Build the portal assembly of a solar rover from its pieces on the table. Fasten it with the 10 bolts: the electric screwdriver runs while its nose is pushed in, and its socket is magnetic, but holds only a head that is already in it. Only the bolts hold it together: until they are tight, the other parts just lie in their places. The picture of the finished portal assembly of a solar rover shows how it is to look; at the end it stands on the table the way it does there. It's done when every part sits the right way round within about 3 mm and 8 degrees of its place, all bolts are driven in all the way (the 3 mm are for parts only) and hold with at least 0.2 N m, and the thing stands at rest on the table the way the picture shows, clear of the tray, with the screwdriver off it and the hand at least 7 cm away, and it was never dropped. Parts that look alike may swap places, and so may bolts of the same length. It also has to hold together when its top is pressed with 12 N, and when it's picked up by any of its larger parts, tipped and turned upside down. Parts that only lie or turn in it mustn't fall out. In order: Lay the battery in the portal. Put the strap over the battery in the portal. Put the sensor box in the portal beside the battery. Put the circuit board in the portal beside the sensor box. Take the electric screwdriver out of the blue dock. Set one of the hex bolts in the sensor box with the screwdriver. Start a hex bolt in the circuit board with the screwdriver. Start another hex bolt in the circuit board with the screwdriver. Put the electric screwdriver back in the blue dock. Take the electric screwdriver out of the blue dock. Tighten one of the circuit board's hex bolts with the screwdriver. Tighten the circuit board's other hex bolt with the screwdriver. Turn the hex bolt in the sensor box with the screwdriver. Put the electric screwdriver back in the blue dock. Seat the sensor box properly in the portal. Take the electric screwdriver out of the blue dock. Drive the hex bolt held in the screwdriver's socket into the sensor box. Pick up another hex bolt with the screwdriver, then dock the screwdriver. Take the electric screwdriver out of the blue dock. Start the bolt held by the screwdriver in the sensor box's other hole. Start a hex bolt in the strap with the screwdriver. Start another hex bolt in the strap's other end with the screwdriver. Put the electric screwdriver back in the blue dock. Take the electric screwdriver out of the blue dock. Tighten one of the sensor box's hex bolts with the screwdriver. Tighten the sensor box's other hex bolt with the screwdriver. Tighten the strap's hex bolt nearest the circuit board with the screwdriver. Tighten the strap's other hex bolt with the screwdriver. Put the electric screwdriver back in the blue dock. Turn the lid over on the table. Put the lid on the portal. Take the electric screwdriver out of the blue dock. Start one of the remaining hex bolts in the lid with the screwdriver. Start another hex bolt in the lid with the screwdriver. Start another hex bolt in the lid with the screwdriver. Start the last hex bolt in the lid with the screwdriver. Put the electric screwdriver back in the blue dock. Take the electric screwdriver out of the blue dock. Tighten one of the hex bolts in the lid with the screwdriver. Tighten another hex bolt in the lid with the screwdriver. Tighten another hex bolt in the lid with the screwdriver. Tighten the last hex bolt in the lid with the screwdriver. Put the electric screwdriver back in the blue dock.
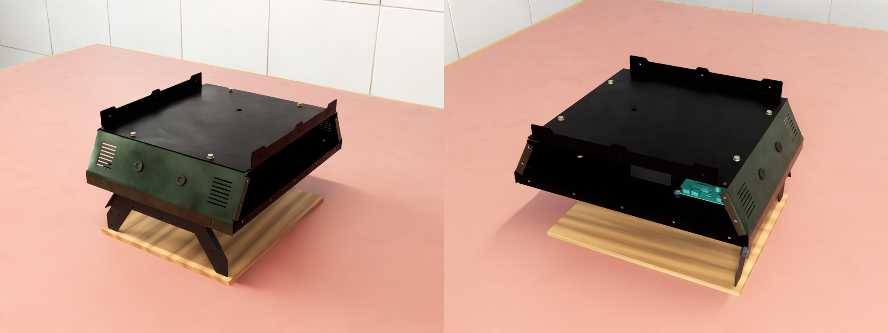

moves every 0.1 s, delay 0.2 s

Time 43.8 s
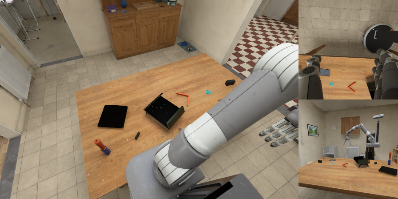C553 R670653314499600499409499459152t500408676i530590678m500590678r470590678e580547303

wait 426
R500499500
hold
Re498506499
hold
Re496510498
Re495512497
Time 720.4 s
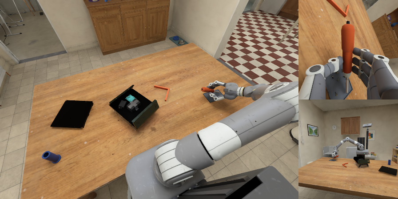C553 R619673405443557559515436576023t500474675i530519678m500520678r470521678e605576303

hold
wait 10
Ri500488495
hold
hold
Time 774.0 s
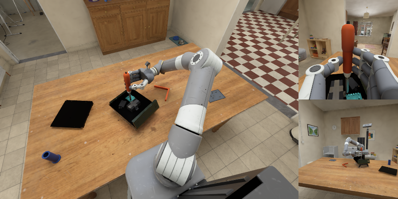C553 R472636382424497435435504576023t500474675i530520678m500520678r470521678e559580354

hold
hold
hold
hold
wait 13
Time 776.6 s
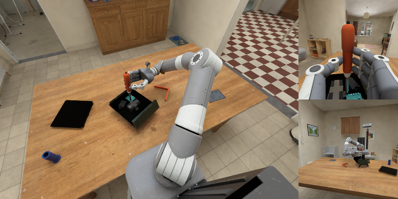C553 R472636382424497435435504576023t500474675i530520678m500520678r470521678e559580354

hold
hold
hold
hold
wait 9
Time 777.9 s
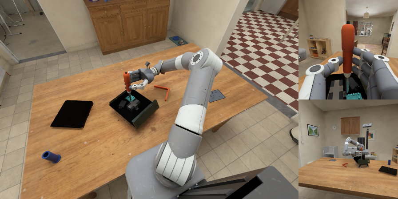C553 R472636382424497435435504576023t500474675i530520678m500520678r470521678e559580354

hold
hold
hold
hold
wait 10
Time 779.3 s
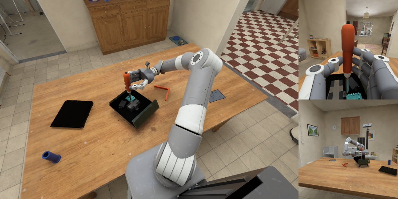C553 R472636382424497435435504576023t500474675i530520678m500520678r470521678e559580354

hold
hold
hold
hold
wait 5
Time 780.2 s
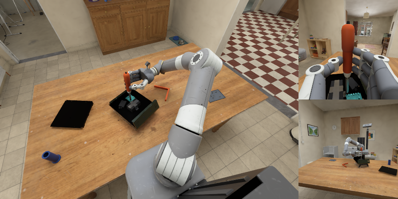C553 R472636382424497435435504576023t500474675i530520678m500520678r470521678e559580354

hold
hold
hold
hold
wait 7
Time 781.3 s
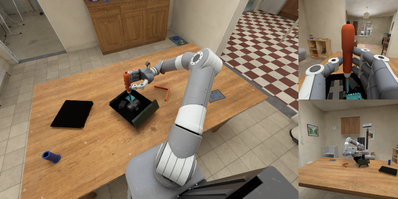C553 R472636382424497435435504576023t500474675i530520678m500520678r470521678e559580354

hold
hold
hold
hold
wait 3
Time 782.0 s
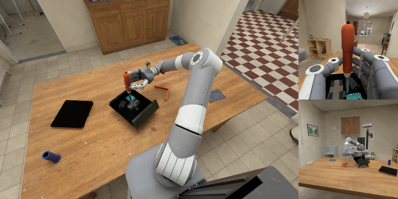C553 R472636382424497435435504576023t500474675i530520678m500520678r470521678e559580354

hold
hold
hold
hold
Rm500488496
hold
hold
Ri500487495
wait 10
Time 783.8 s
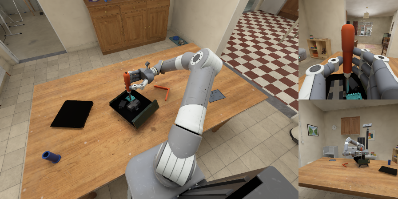C553 R472636382424497435435504576023t500474675i530520678m500520678r470521678e559580354

hold
hold
hold
Rm500487496
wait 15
